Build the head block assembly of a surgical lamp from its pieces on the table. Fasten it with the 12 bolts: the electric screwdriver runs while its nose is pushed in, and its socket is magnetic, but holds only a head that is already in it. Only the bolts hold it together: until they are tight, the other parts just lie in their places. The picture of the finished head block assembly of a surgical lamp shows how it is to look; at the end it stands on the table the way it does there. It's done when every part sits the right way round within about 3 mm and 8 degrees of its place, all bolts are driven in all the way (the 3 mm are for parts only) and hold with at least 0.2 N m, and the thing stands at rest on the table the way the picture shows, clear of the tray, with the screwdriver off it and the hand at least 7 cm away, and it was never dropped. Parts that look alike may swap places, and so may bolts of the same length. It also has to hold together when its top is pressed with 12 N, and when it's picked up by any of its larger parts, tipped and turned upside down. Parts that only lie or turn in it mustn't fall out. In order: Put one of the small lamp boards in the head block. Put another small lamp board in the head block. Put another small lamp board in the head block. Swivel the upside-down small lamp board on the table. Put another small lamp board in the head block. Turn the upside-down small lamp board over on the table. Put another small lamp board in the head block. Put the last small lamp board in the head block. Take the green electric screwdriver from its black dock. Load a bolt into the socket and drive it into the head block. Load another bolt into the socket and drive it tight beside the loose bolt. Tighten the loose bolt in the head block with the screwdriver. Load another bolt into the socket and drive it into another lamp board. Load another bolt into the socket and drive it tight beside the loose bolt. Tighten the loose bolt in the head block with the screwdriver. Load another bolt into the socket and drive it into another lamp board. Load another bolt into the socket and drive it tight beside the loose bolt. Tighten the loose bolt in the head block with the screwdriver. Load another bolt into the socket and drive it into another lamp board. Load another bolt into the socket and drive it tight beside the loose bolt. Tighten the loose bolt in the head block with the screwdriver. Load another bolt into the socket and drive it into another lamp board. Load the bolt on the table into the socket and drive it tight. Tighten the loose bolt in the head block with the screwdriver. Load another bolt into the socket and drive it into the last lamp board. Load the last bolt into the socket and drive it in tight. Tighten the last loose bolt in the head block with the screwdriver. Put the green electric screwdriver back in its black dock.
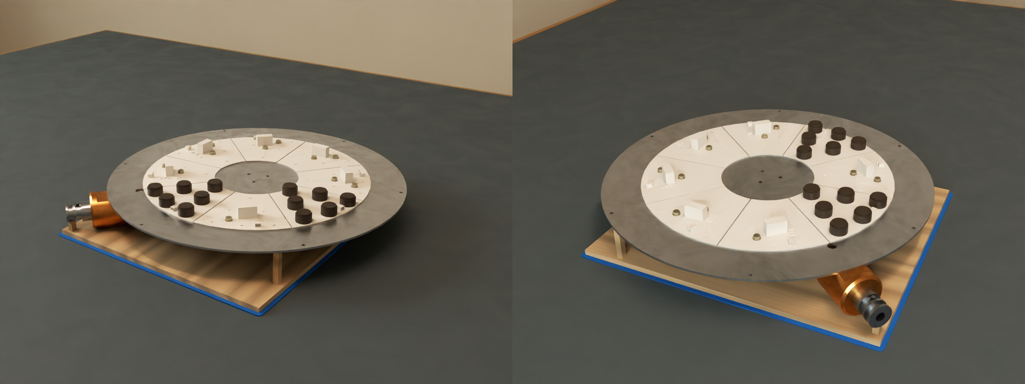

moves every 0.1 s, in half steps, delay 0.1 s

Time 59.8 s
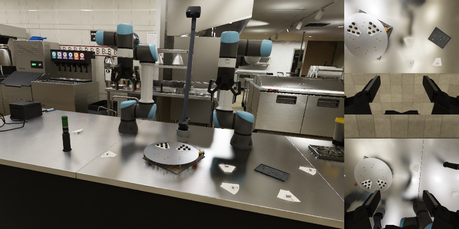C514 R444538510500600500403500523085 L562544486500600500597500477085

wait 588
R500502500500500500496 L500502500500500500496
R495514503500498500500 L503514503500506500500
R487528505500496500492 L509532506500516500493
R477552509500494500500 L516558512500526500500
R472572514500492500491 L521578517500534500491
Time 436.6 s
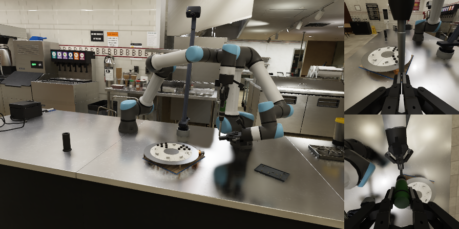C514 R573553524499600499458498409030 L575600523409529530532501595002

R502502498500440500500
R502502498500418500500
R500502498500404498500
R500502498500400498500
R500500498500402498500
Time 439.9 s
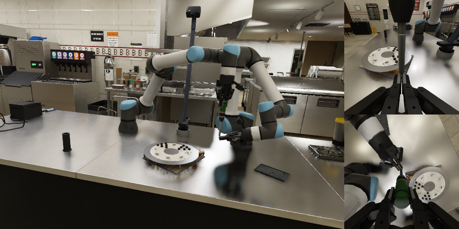C514 R573553524498600500412498452030 L575600523409529530532500595001

R500502500500532498500
R500502502500470498500
R500500500500430500500
R502502500500414500500
R500502500500418498500
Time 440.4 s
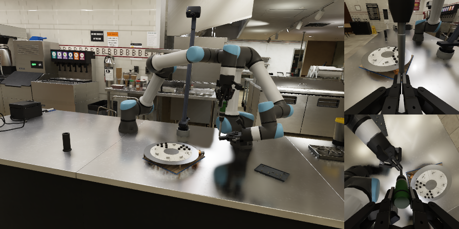C514 R573553524498600500423498436030 L575600523409529530532501595002

R500500500500430498500
R500500498500454498500
hold
hold
hold
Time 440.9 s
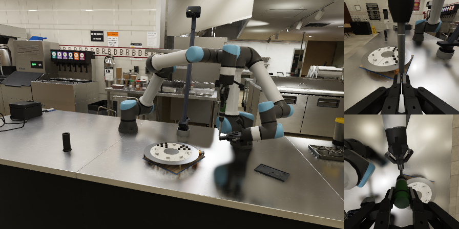C514 R573553524498600499457499410030 L575600523409529530532500595002

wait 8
R502496500
R502488500
R502482498
R502478498
R502484498
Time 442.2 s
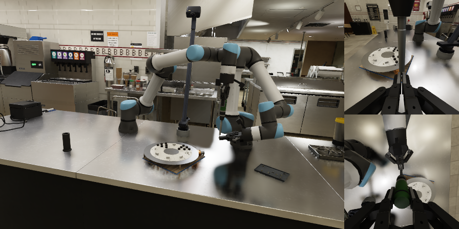C514 R573551524499600499457499410030 L575600523409529530532500595002

R502490498
hold
hold
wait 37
R498504502
R493514503
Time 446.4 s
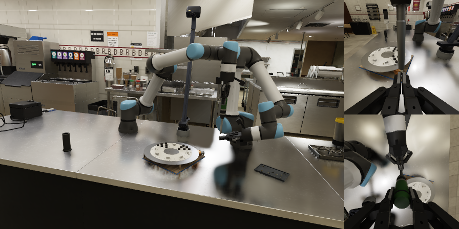C514 R573550523499600499457499410030 L575600523409529530532500595002

R495516503
R498512502
R502504500
R504500499
R504500501
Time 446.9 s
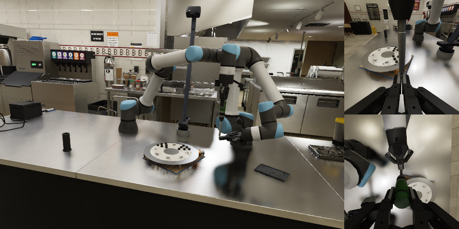C514 R573553524499600499457499410030 L575600523409529530532500595002

R499500506
R495500505
R494502499
R497502495
R501502494
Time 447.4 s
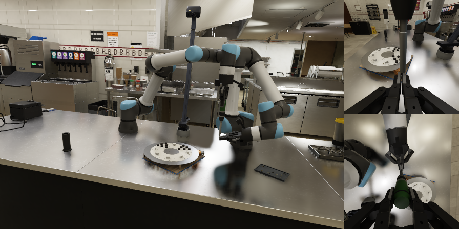C514 R572553524499600499457499410030 L575600523409529530532500595002

R505500497
R503500503
hold
R498496502500498498500
R498498500500480498500
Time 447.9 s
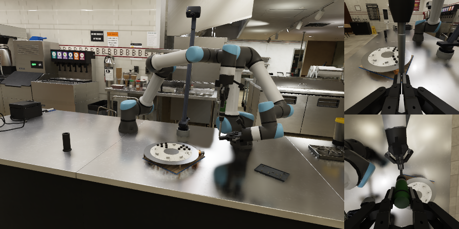C514 R573553524498600499457498410030 L575600523409529530532500595002

R500498500500454498500
R502498498500428500500
R502500498500410500500
R502500498500400498500
R502500500500398498500
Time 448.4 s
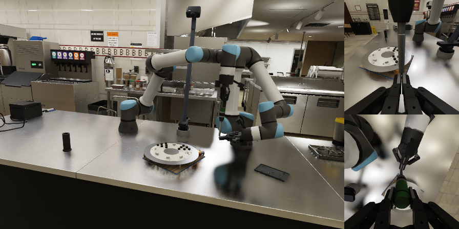C514 R573553524499600499505499400030 L575600523409529530531501595002

R502500498500408498500
R502500500500418498500
R500500500500470498500
R500500500498532498500
R500500500500570498500
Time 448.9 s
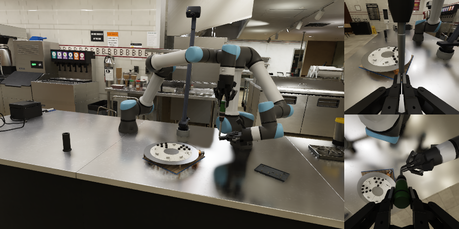C514 R573553524500600499566499425030 L575600523409529530532500595002

R500500500500586498500
R500500500500582498500
R502500500498572498500
R502500498500548500500
hold
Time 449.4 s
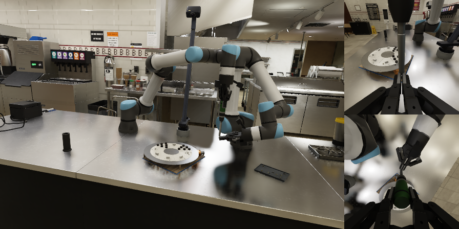C514 R573553524499600499502499400030 L575600523409529530532500595002

hold
R500500500498500498500
hold
hold
hold
